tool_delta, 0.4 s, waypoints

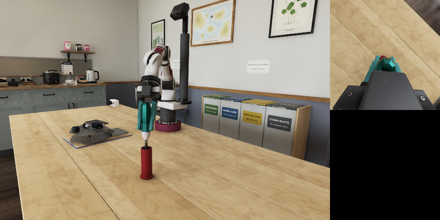R -65 190 681, -9 91 -40, -97 0 22, 31. Camera 377, 0 19 98, 100 -1 0

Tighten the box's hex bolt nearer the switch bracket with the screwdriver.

R518501461500500500469
